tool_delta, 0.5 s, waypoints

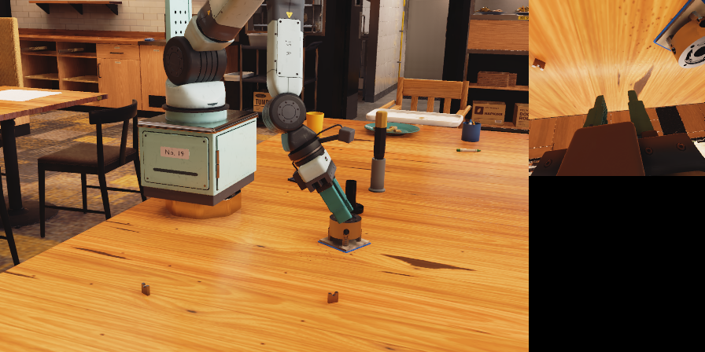R 158 377 1104, 53 84 -10, 20 0 98, 34. Camera 498, 0 27 96, 100 -1 0

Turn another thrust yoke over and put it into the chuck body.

R504461507527526555500
